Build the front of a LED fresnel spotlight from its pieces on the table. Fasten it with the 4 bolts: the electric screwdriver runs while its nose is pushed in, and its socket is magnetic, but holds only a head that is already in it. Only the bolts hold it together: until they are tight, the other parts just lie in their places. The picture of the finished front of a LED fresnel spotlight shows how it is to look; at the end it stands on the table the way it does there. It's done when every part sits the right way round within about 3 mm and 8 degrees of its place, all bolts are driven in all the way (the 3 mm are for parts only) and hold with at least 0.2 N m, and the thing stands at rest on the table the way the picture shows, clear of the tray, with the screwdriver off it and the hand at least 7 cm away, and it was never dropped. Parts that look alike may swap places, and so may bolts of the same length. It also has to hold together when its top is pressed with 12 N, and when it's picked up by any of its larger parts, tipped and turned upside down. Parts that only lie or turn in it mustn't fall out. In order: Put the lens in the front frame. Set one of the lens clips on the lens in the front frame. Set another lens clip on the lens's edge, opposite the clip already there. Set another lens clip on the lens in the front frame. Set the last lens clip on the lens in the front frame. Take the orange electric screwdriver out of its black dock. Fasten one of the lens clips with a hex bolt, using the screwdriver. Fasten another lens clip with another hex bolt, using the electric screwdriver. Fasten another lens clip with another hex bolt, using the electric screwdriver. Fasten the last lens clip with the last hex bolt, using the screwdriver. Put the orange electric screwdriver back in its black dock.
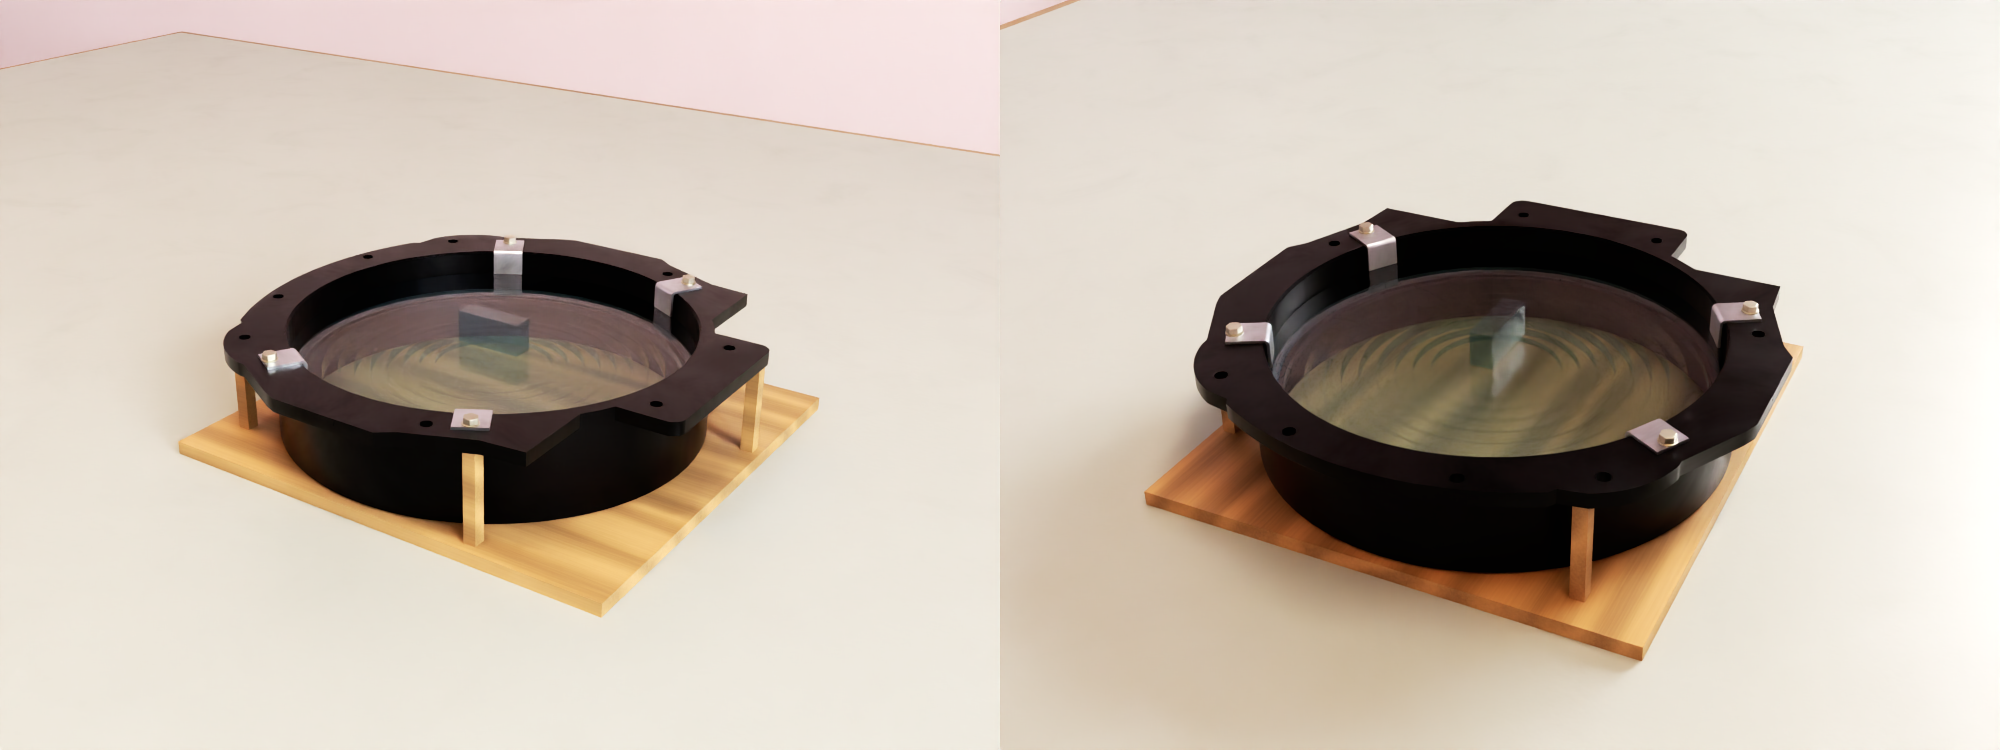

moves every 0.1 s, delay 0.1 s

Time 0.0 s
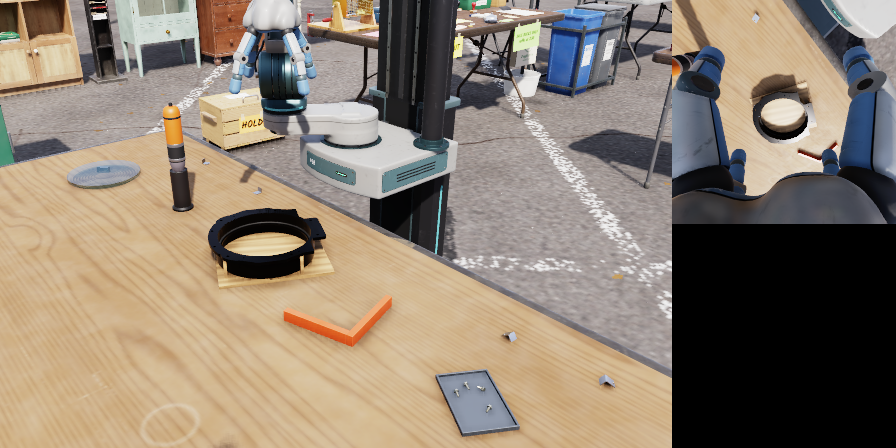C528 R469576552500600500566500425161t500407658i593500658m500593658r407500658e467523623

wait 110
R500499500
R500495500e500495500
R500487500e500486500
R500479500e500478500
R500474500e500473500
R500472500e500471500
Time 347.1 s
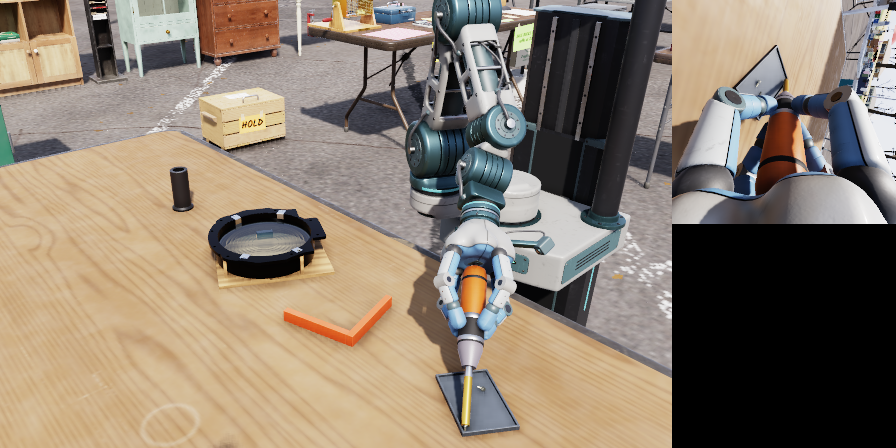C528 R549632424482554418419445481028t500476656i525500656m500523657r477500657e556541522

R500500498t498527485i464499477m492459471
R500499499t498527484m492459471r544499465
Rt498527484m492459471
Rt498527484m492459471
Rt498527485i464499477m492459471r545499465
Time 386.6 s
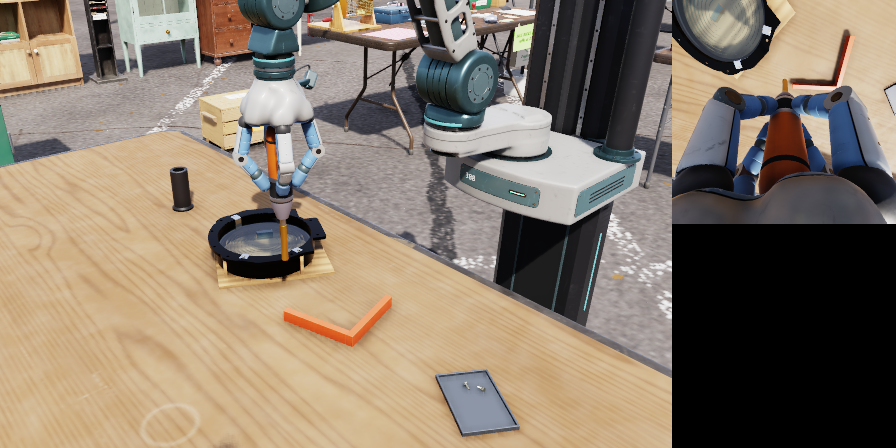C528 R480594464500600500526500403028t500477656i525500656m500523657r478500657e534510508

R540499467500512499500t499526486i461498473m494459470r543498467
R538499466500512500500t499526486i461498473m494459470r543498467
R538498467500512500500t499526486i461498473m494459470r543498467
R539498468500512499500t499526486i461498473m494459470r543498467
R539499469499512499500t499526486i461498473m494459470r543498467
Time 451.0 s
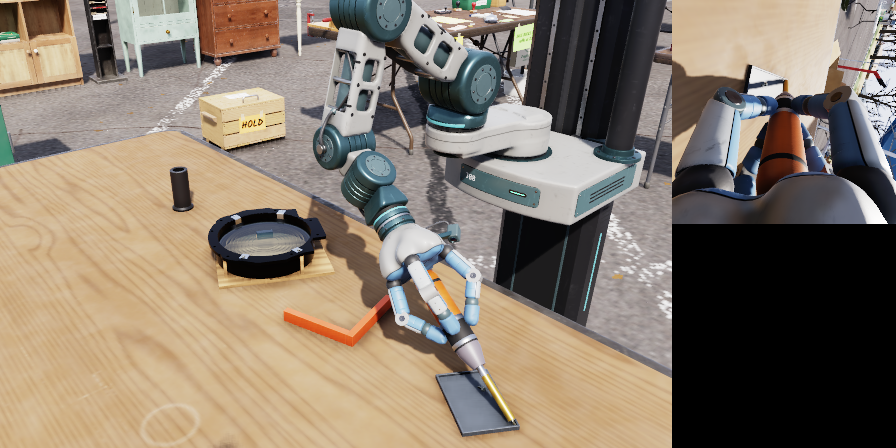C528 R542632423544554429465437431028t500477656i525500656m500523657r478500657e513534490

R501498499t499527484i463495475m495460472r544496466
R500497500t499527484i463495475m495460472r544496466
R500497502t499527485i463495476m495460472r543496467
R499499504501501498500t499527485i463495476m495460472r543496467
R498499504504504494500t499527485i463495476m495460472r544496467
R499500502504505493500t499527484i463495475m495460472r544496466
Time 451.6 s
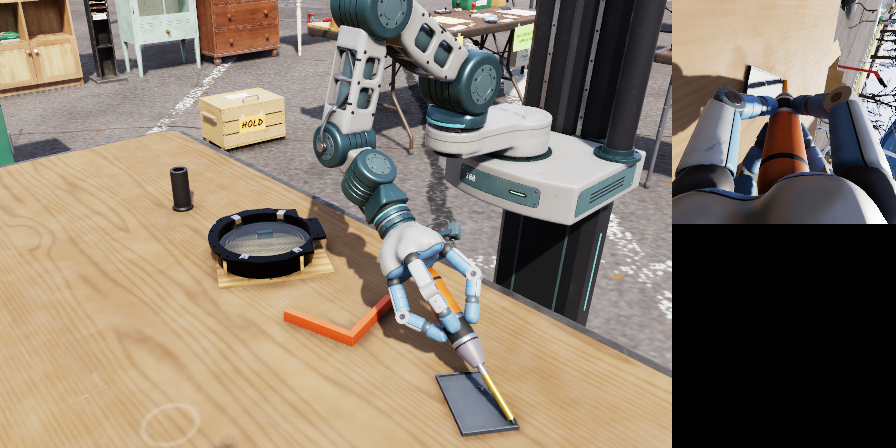C528 R542631424544554429464438430028t500477656i525500656m500523657r478500657e513533491

R500501499502503496500t499527485i463495476m495460472r544496466
R501501498t499527485i463495476m495460472r543496467
R501501498t499527484i463495475m495460472r544496466
Rt499527484i463495475m495460472r544496466
R501499499t499527484i463495475m495460472r544496466
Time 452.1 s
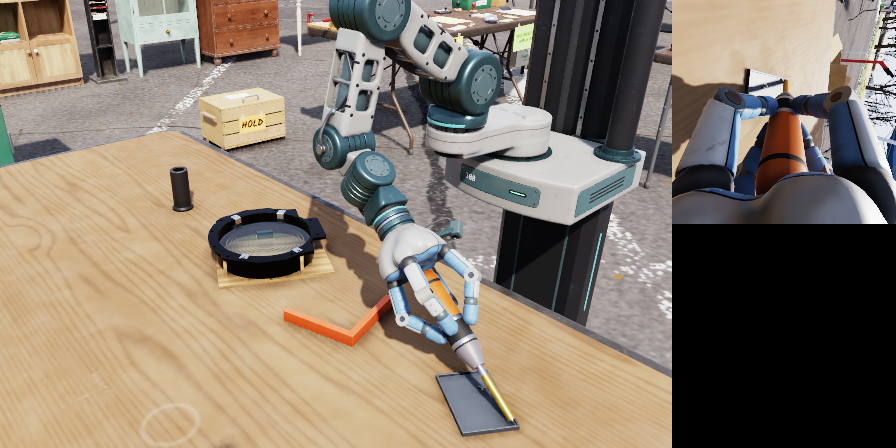C528 R542632423544554429457443430028t500477656i525500656m500523657r478500657e513534490

Rt499527484i463495475m495460472r544496466
Rt499527485i463495476m495460472r543496467
Rt499527485i463495476m495460472r543496467
Rt499527484i463495475m495460472r544496466
Rt499527484i463495475m495460472r544496466
Rt499527484i463495475m495460472r544496466
Rt499527485i463495476m495460472r543496467
Rt499527485i463495476m495460472r543496467
R500498500t499527484i463495475m495460472r544496466
R500497500t499527484i463495475m495460472r544496466
R500496501t499527484i463495475m495460472r544496466
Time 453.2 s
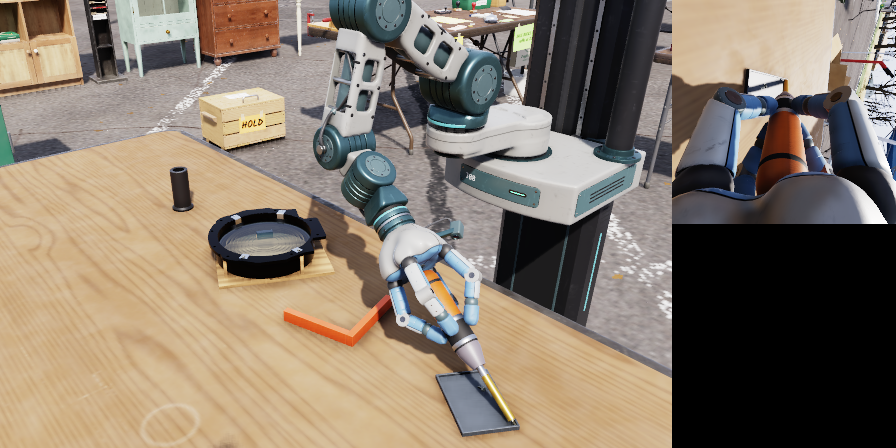C528 R542632423544554429457443430028t500477656i525500656m500523657r478500657e513534490

R499496502t499527485i463495476m495460472r543496467
R498497503t499527484i463495475m495460472r543496467
R498497503t499527484i463495475m495460472r544496466
R498496504t499527485i463495476m495460472r544496466
R499494504t499527485i463495476m495460472r544496466
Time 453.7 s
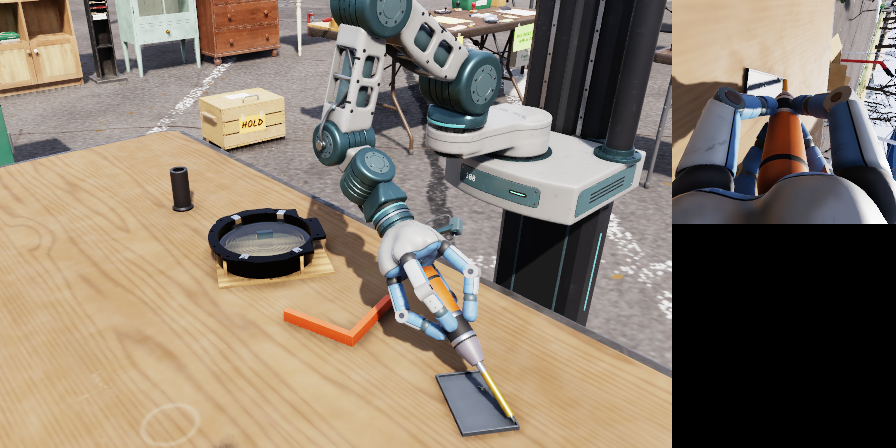C528 R541631424544554429457443430028t500477656i525500656m500523657r478500657e513533491

R499492503t499527484i463495475m495460472r544496466
R498488500503500501500t499527484i463495475m495460472r544496466
R497482496507500504500t499527485i463495476m495460472r544496467
R499477492512500507500t499527485i463495476m495460472r543496467
R499474489516499510500t499527485i463495476m495460472r544496467
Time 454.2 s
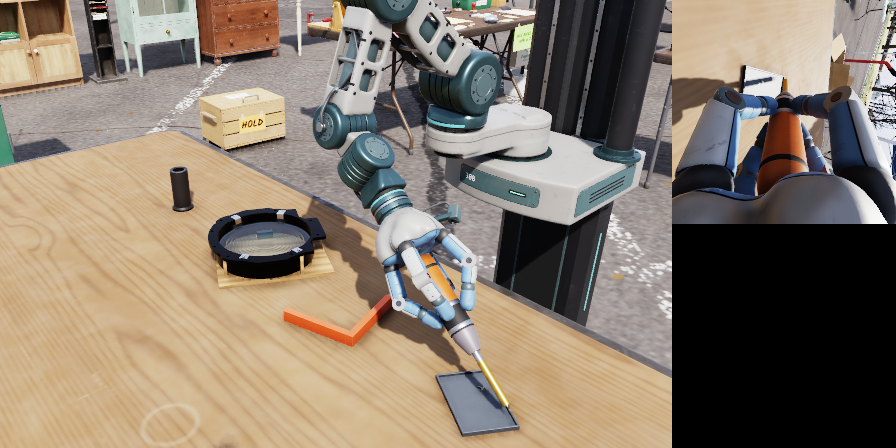C528 R540627425544557431458445428028t500477656i525500656m500523657r478500657e519526494

R498472485518500512500t499527485i463495476m495460472r544496466
R497472482520500512500t499527485i463495476m495460472r544496466
R498475479520500512500t499527485i463495476m495460472r544496467
R498477477520501513500t499527485i463495476m495460472r544496467
R500478476520501513500t499527485i463495476m495460472r544496466
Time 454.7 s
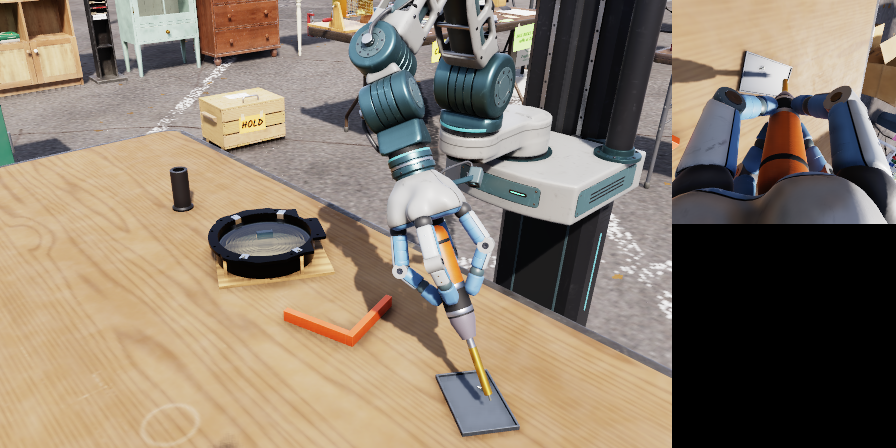C528 R539613417529585457469465411028t500477656i525500656m500523657r478500657e543511493

R502479475520500513500t499527485i463495476m495460472r544496466
R502483476519500513500t499527485i463495476m495460472r544496466
R502486476518500512500t499527485i463495476m495460472r544496466
R502490481515500509500t499527485i463495476m495460472r544496466
R503495487510501507500t499527485i463495476m495460472r544496466
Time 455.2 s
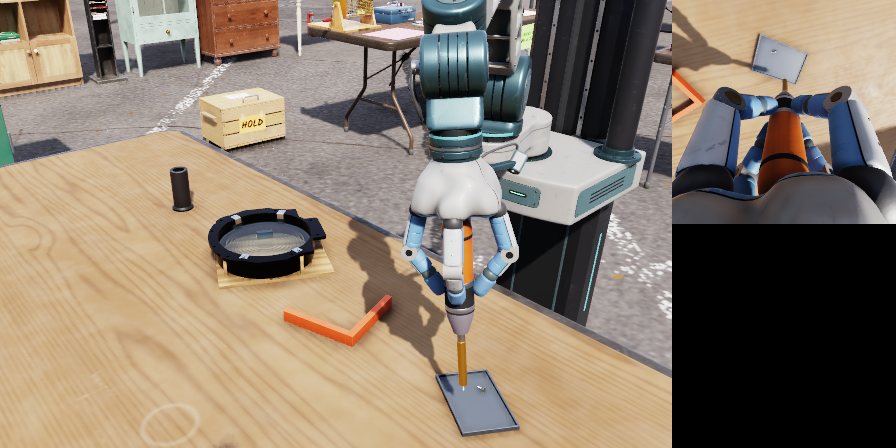C528 R538604406507599491474493404028t500477656i525500656m500523657r478500657e556516477

R502497493505501504500t499527484i463495475m495460472r544496465
Rt499527484i463495476m495460472r544496465
Rt499527484i463495476m495460472r544496465
Rt499527484i463495476m495460472r544496465
Rt499527485i463495476m495460472r544496466
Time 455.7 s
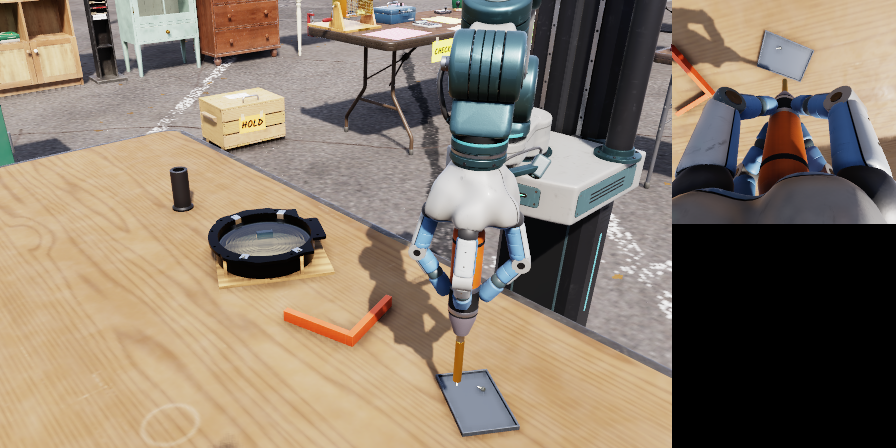C528 R539603402501600500473500404028t500477656i525500656m500523657r478500657e559520469

Rt499527485i463495476m495460472r544496466
Rt499527484i463495475m495460472r544496465
Rt499527485i463495476m495460472r544496465
Rt499527485i463495476m495460472r544496465
Rt499527485i463495476m495460472r544496466
Rt499527484i463495476m495460472r544496465
Rt499527484i463495476m495460472r544496465
Rt499527485i463495476m495460472r544496466
Rt499527485i463495476m495460472r544496466
Rt499527484i463495476m495460472r544496465
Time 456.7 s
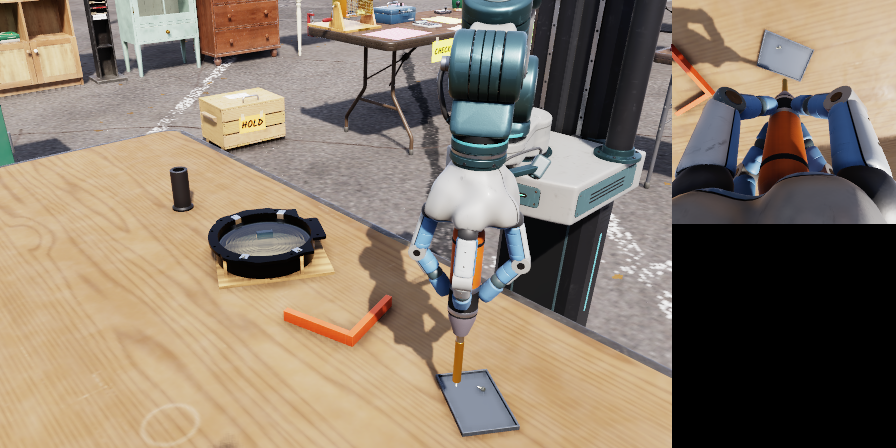C528 R539603402501600500473500404028t500477656i525500656m500523657r478500657e559520469

Rt499527484i463495476m495460472r544496465
Rt499527485i463495476m495460472r544496466
Rt499527485i463495476m495460472r544496466
Rt499527484i463495476m495460472r544496465
Rt499527484i463495476m495460472r544496465
Rt499527485i463495476m495460472r544496466
Rt499527485i463495476m495460472r544496466
Rt499527484i463495476m495460472r544496465
Rt499527484i463495476m495460472r544496465
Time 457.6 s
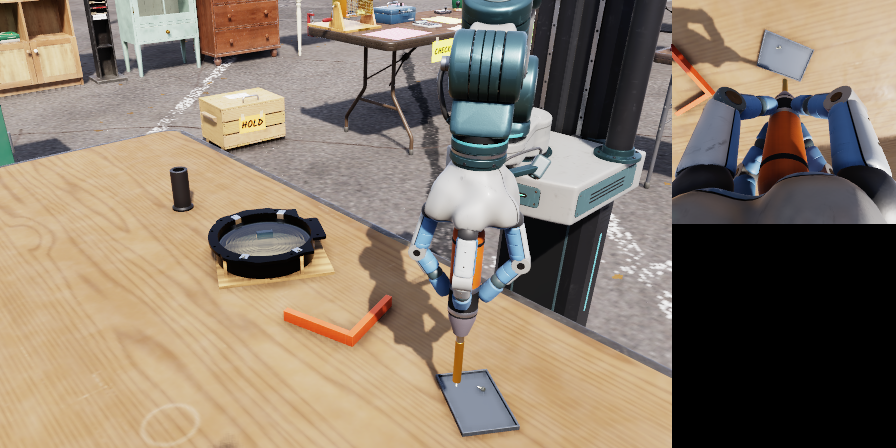C528 R539603402501600500473500404028t500477656i525500656m500523657r478500657e559520469

Rt499527485i463495476m495460472r544496466
Rt499527485i463495476m495460472r544496466
Rt499527484i463495475m495460471r544496465
Rt499527484i463495476m495460472r544496465
Rt499527485i463495476m495460472r544496466
Rt499527485i463495476m495460472r544496466
Rt499527484i463495475m495460471r544496465
Rt499527484i463495476m495460472r544496465
Rt499527485i463495476m495460472r544496466
Rt499527485i463495476m495460472r544496466
Rt499527484i463495475m495460471r544496465
Rt499527484i463495476m495460472r544496465
Rt499527485i463495476m495460472r544496466
Rt499527485i463495476m495460472r544496466
Rt499527484i463495475m495460471r544496465
Rt499527484i463495476m495460472r544496465
Rt499527485i463495476m495460472r544496466
Rt499527485i463495476m495460472r544496466
Rt499527484i463495475m495460471r544496465
Rt499527484i463495476m495460472r544496465
Rt499527485i463495476m495460472r544496466
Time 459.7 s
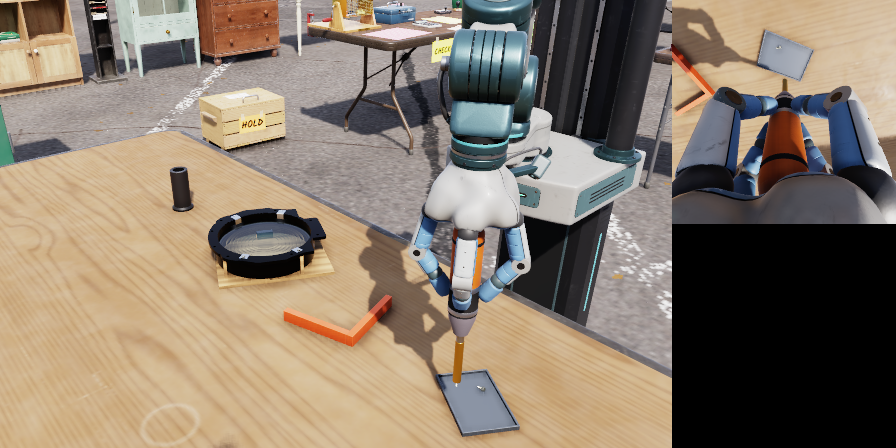C528 R539603402501600500473500404028t500477656i525500656m500523657r478500657e559520469

R496497508500503500500t499527485i463495476m495460472r544496466
R490495521500510500500t499527484i463495475m495460471r544496465
R483492534500517500500t499527484i463495476m495460472r544496465
R480490542500520500500t499527485i463495476m495460472r544496466
R478490545501522500500t499527485i463495476m495460472r544496466
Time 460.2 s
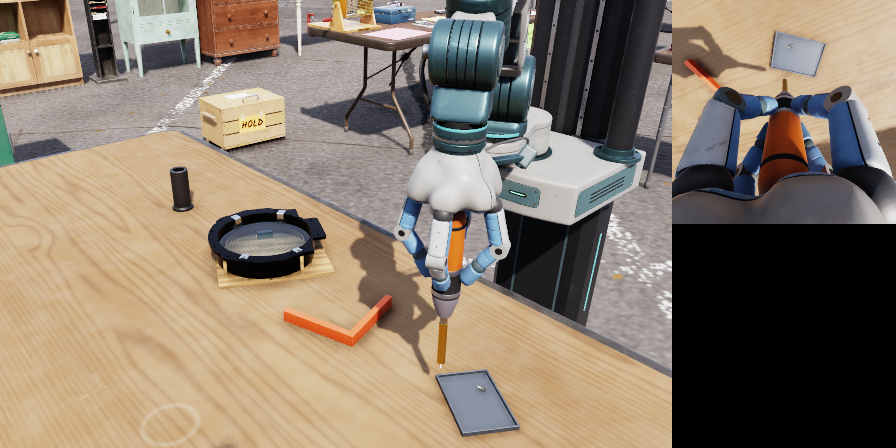C528 R534601412500600500457500410028t500477656i525500656m500523657r478500657e558516476

R479490546501523500500t499527484i463495476m495460472r544496465
R479490546501523500500t499527484i463495476m495460472r544496465
R479489546500523500500t499527484i463495475m495460471r544496465
R478490546500523500500t499527485i463495476m495460472r544496466
R478493546501523500500t499527485i463495476m495460472r544496466
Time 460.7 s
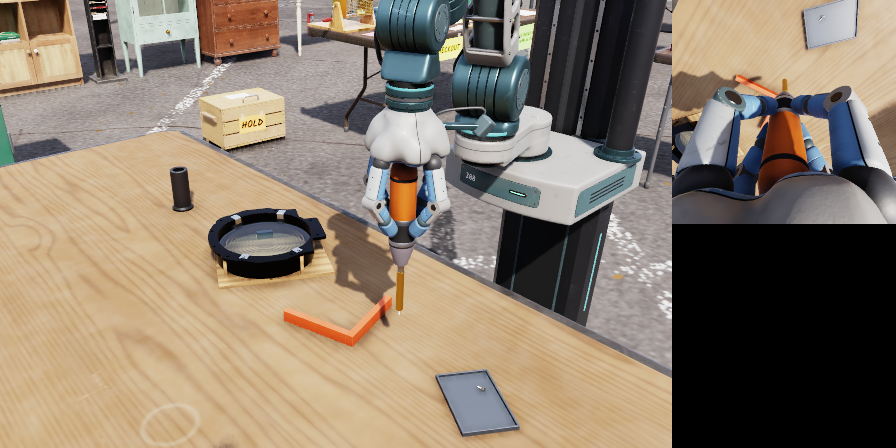C528 R523597435500600500426500433028t500477656i525500656m500523657r478500657e557507494

R478495546501523499500t499527484i463495475m495460471r544496465
R478497547501523499500t499527484i463495476m495460472r544496465
R478498548501523500500t499527485i463495476m495460472r544496466
R479499547500523500500t499527485i463495476m495460472r544496466
R479498546500523500500t499527484i463495475m495460471r544496465
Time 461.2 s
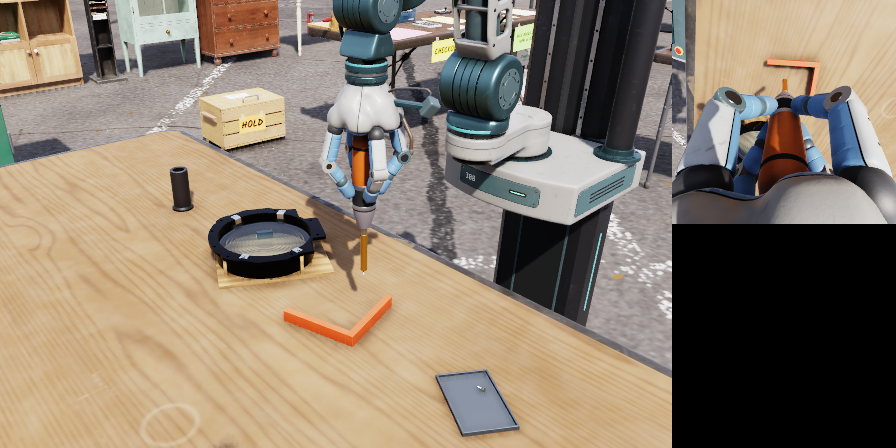C528 R510595462501600500403500475028t500477656i525500656m500523657r478500657e557504509

R478498547501523500500t499527484i463495476m495460472r544496465
R478498547501523500500t499527484i463495476m495460472r544496466
R478498546500523500500t499527484i463495476m495460472r544496466
R477498545500523500500t499527484i463495476m495460472r544496466
R478498546501522500500t499527484i463495476m495460472r544496466
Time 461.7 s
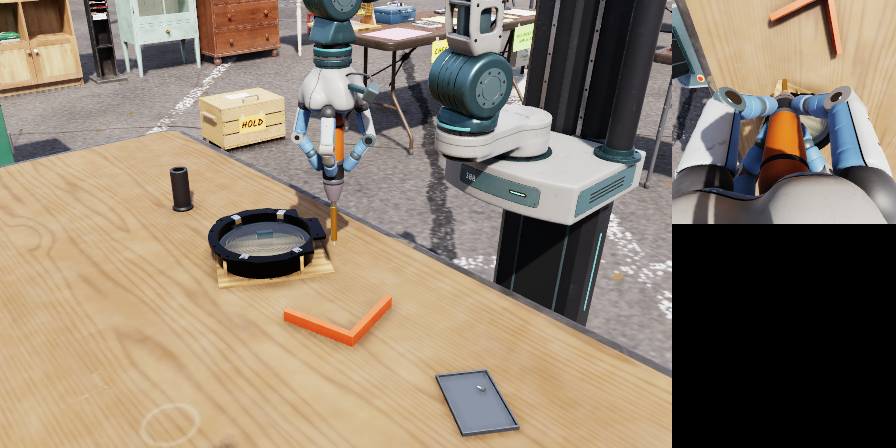C528 R498595487501600499402501519028t500477656i525500656m500523657r478500657e557504519

R479498546501522500500t499527484i463495476m495460472r544496466
R479498546500523500500t499527484i463495476m495460472r544496466
R478499546500523500500t499527484i463495476m495460472r544496466
R479501546501523500500t499527484i463495476m495460472r544496466
R480501546501523500500t499527484i463495476m495460472r544496466
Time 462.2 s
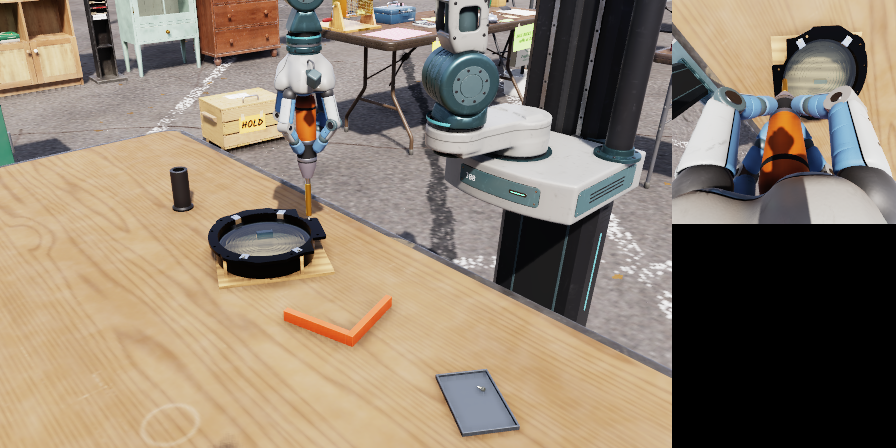C528 R486595512501600499418501558028t500477656i525500656m500523657r478500657e552504525

R479498546501523501500t499527484i463495476m495460472r544496466
R480499544500522501500t499527484i463495475m495460471r544496465
R484501538500519501500t499527484i463495475m495460471r544496465
R489504527501513500500t499527484i463495476m495460472r544496466
R494508514501507500500t499527484i463495476m495460472r544496466
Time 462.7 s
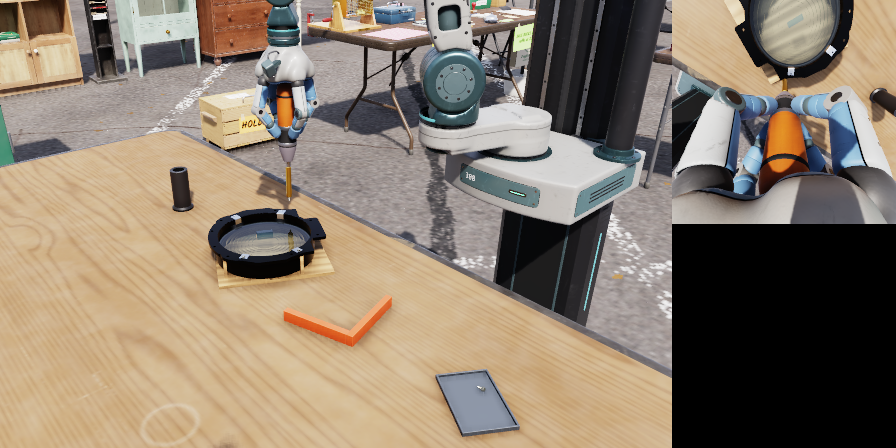C528 R475596535501600499447501585027t500477656i525500656m500523657r478500657e543504531

R498508506500503501500t499527485i463495476m495460472r544496466
R500506502t499527484i463495475m495460471r544496465
R501503500t499527484i463495475m495460471r544496465
Rt499527484i463495476m495460472r544496466
Rt499527484i463495475m495460471r544496466
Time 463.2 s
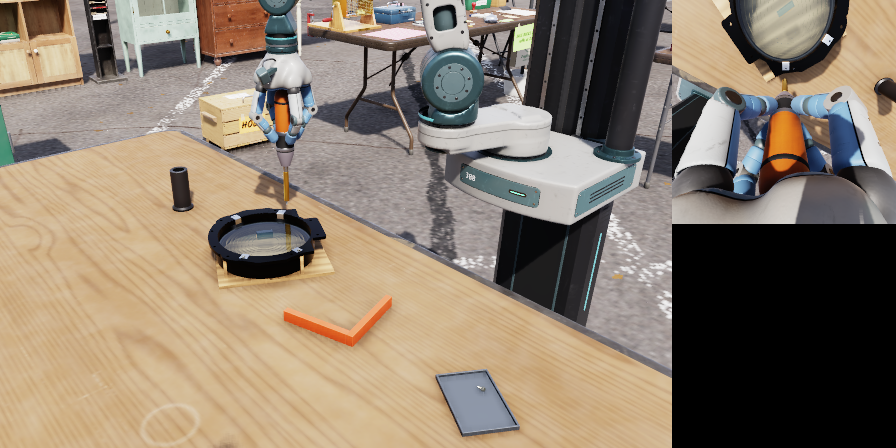C528 R474600537500600500451501587027t500477656i525500656m500523657r478500657e540505533

Rt499527484i463495475m495460471r544496466
Rt499527485i463495476m495460472r544496466
Rt499527485i463495476m495460472r544496466
Rt499527484i463495476m495460472r544496466
Rt499527484i463495476m495460472r544496466
Rt499527484i463495475m495460471r544496465
Rt499527484i463495475m495460471r544496465
Rt499527484i463495475m495460471r544496466
Rt499527484i463495475m495460471r544496466
Rt499527484i463495475m495460471r544496466
Rt499527484i463495475m495460471r544496466
Rt499527484i463495475m495460471r544496466
Rt499527484i463495475m495460471r544496466
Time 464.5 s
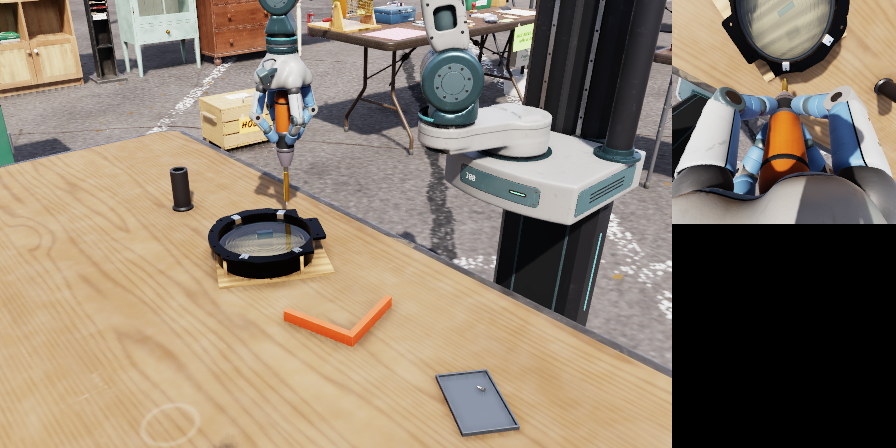C528 R474600537500600500451500587027t500477656i525500656m500523657r478500657e540505532

Rt499527484i463495475m495460471r544496466
Rt499527484i463495475m495460471r544496466
Rt499527484i463495475m495460471r544496466
Rt499527484i463495475m495460471r544496466
Rt499527484i463495475m495460471r544496466
Rt499527484i463495475m495460471r544496466
Rt499527484i463495475m495460471r544496466
Rt499527484i463495475m495460471r544496466
Rt499527484i463495475m495460471r544496466
Rt499527484i463495475m495460471r544496466
Rt499527484i463495475m495460471r544496466
Rt499527484i463495475m495460471r544496466
Rt499527484i463495475m495460471r544496466
Rt499527484i463495475m495460471r544496466
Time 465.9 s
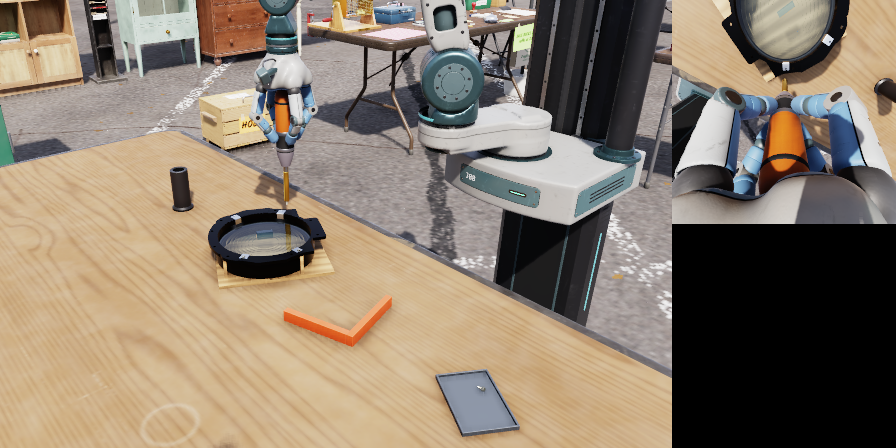C528 R474600537500600500451500587027t500477656i525500656m500523657r478500657e540505532

Rt499527484i463495475m495460471r544496466
Rt499527484i463495475m495460471r544496466
Rt499527484i463495475m495460471r544496466
Rt499527484i463495475m495460471r544496466
Rt499527484i463495475m495460471r544496466
Rt499527484i463495475m495460471r544496466
Rt499527484i463495475m495460471r544496466
Rt499527484i463495475m495460471r544496466
Rt499527484i463495475m495460471r544496466
Rt499527484i463495475m495460471r544496466
Rt499527484i463495475m495460471r544496466
Rt499527484i463495475m495460471r544496466
Rt499527484i463495475m495460471r544496466
Rt499527484i463495475m495460471r544496466
Rt499527484i463495475m495460471r544496466
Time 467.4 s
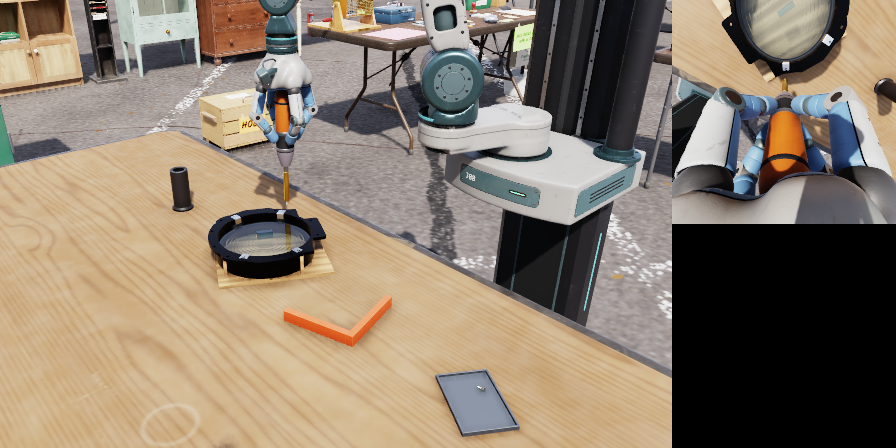C528 R474600537500600500451500587027t500477656i525500656m500523657r478500657e540505532

Rt499527484i463495475m495460471r544496466
Rt499527484i463495475m495460471r544496466
Rt499527484i463495475m495460471r544496466
R499498499t499527484i463495475m495460471r544496466
R498498495t499527484i463495475m495460471r544496466
R496499490t499527484i463495475m495460471r544496466
R495499488t499527484i463495475m495460471r544496466
R496499488t499527484i463495475m495460471r544496466
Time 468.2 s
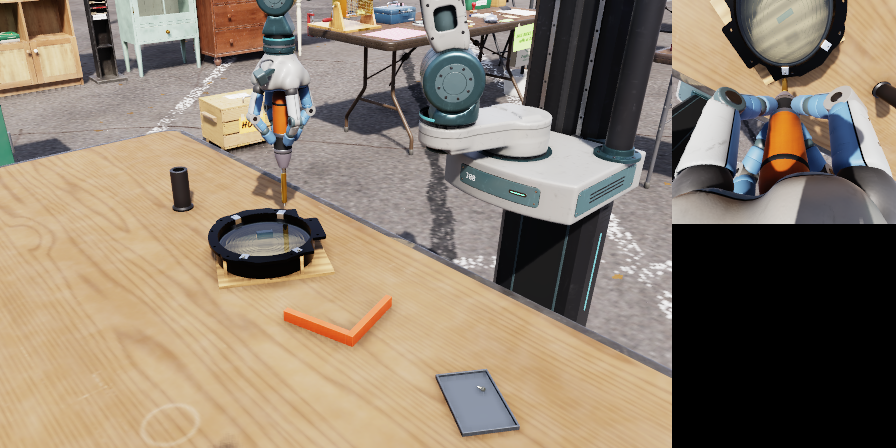C528 R473600534500600500451500587027t500477656i525500656m500523657r478500657e540505532

R497499492t499527484i463495475m495460471r544496466
R499500496t499527484i462495475m495460471r544496466
R500501499t499527484i462495475m495460471r544496466
R501501500t499527484i462495475m495460471r544496466
R501501500t499527484i463495475m495460471r544496466
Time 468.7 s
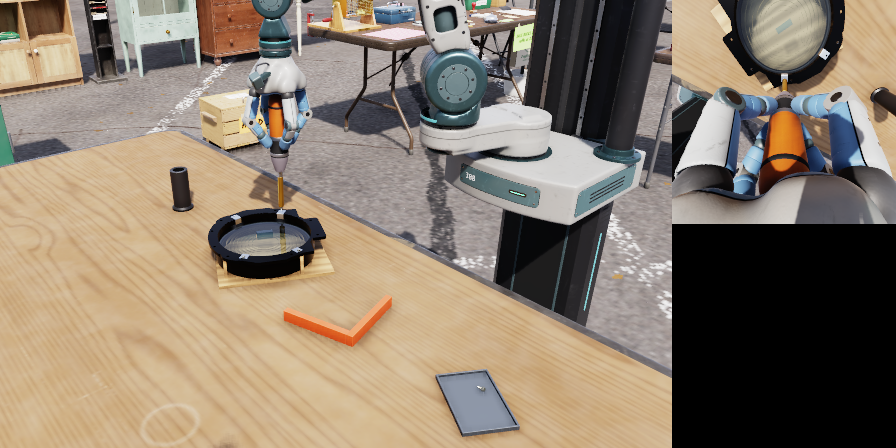C528 R472600531500600500451500587027t500477656i525500656m500523657r478500657e538505530

R500501500t499527484i462495475m495460471r544496466
Rt499527484i462495475m495460471r544496466
Rt499527484i462495475m495460471r543496466
Rt499527484i462495475m495460471r543496466
Rt499527484i462495475m495460471r544496466
Rt499527484i462495475m495460471r544496466
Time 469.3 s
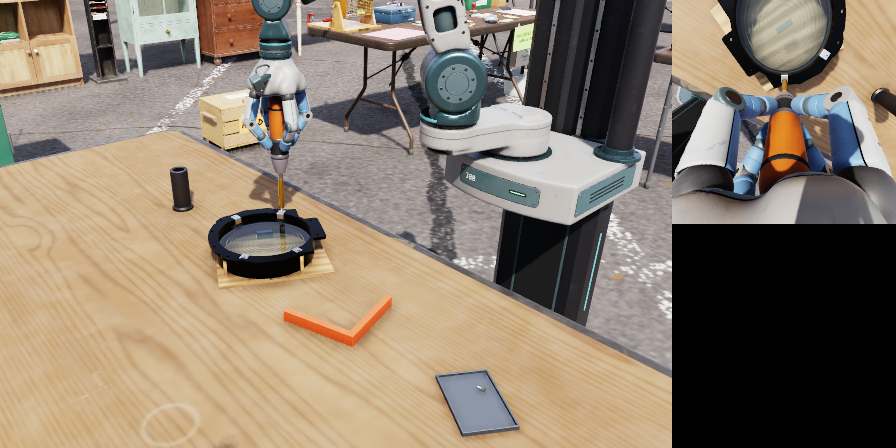C528 R472601531500600500451500587027t500477656i525500656m500523657r478500657e538505530

Rt499527484i462495475m495460471r543496467
R501499500t499527484i462495475m495460471r543496467
Rt499527484i462495475m495460471r543496467
Rt499527484i462495475m495460471r544496466
Rt499527484i462495475m495460471r544496466
Rt499527484i462495475m495460471r543496467
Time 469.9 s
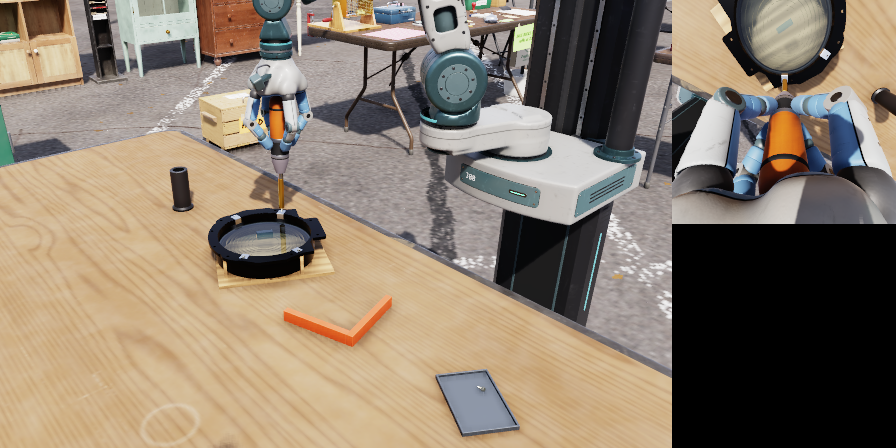C528 R472601531500600500451500587027t500477656i525500656m500523657r478500657e538505530

Rt499527484i462495475m495460471r543496467
Rt499527484i462495475m495460471r544496466
Rt499527484i462495475m495460471r544496466
Rt499527484i462495475m495460471r543496467
Rt499527484i462495475m495460471r543496467
Rt499527484i462495475m495460471r544496466
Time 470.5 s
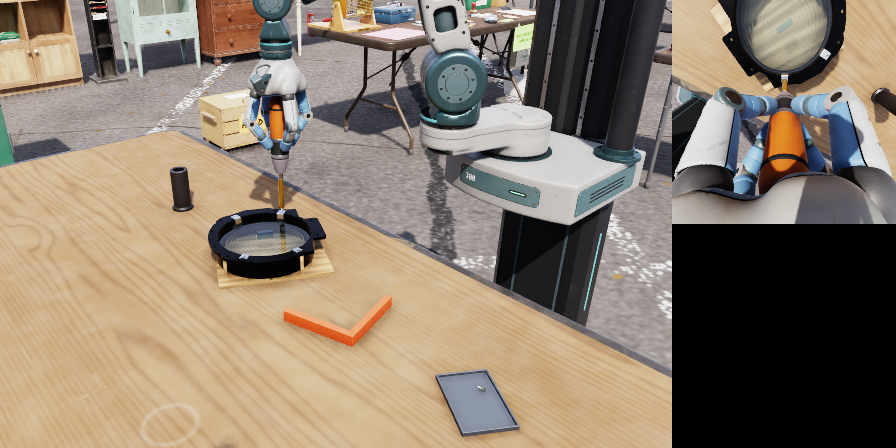C528 R472601531500600500451500587027t500477656i525500656m500523657r478500657e538505530

R501498500t499527484i462495475m495460471r544496466
R501497501t499527484i462495475m495460471r543496467
R501496502t499527484i462495475m495460471r543496467
R500497503t499527484i462495475m495460471r544496467
R500499502t499527484i462495475m495459471r544496466
R500501500t499527484i462495475m495459471r544496467
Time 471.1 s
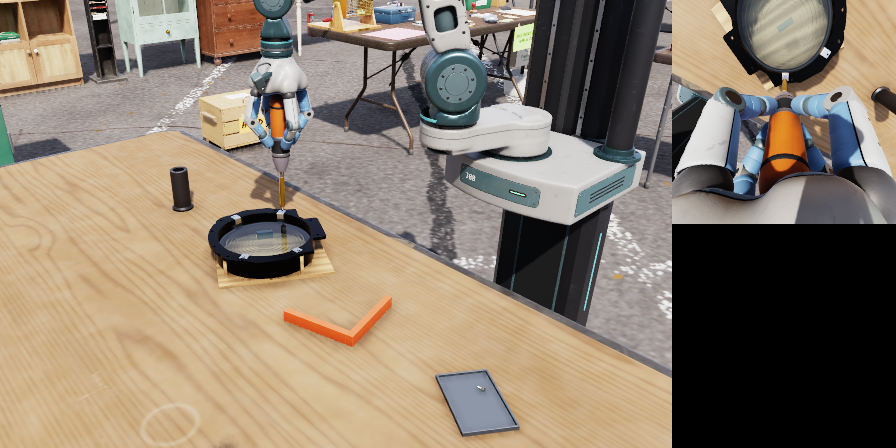C528 R473600532500600500451500587027t500477656i525500656m500523657r478500657e539505531

R500501499t499527484i462495475m495459471r543496467
R500501500t499527484i462495475m495459471r543496467
Rt499527484i462495475m495459470r544496466
Rt499527484i462495475m495459471r544496466
Rt499527484i462495475m495459471r543496467
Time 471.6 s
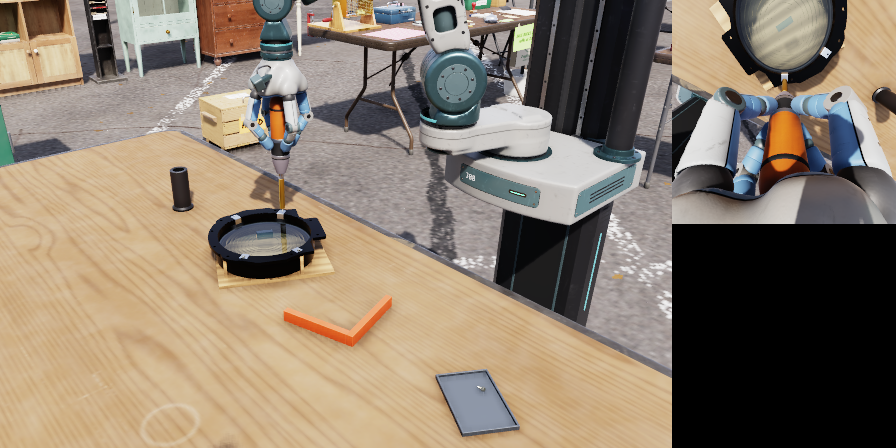C528 R472601532500600500451500587027t500477656i525500656m500523657r478500657e538505531

Rt499527484i462495475m495459471r543496467
Rt499527484i462495475m495459470r544496466
Rt499527484i462495475m495459470r544496466
R501499500t499527484i462495475m495459471r543496467
Rt499527484i462495475m495459471r543496467
Rt499527484i462495475m495459470r544496466
R501499500t499527484i462495475m495459470r544496466
Rt499527484i462495475m495459470r543496466
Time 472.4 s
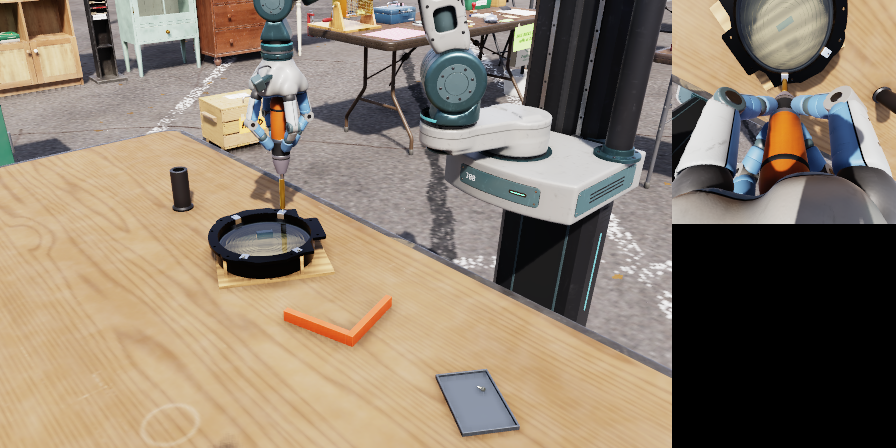C528 R473602532500600500451500587027t500477656i525500656m500523657r478500657e538505531

R501500500t499527484i462495475m495459471r543496467
Rt499527484i462495475m495459470r543496466
Rt499527484i462495475m495459470r544496466
Rt499527484i462495475m495459470r544496466
Rt499527484i462495475m495459471r543496467
Rt499527484i462495475m495459471r543496467
Rt499527484i462495475m495459470r544496466
Rt499527484i462495475m495459470r544496466
R500497500t499527484i462495475m495459470r544496466
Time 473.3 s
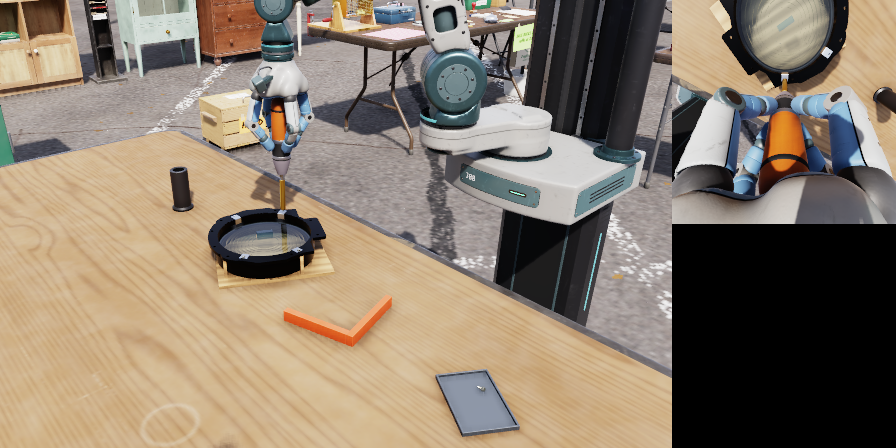C528 R473602532500600500451500587027t500477656i525500656m500523657r478500657e538505531

Rt499527484i462495475m495459470r543496467
R500497500t499527484i462495475m495459470r543496467
Rt499527485i462495475m495459471r543496467
R500499499t499527484i462495475m495459470r544496466
Rt499527484i462495475m495459470r544496466
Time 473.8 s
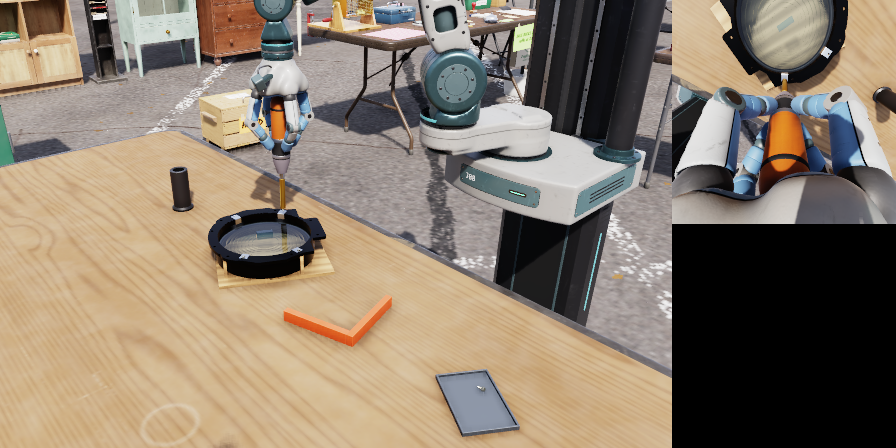C528 R473601532500600500451500587027t500477656i525500656m500523657r478500657e538505531

R500500500t499527484i462495475m495459470r543496467
R500500501t499527484i462495475m495459470r543496467
Rt499527485i462495475m495459471r543496467
R500499500t499527484i462495475m495459470r544496466
Rt499527484i462495475m495459470r544496466
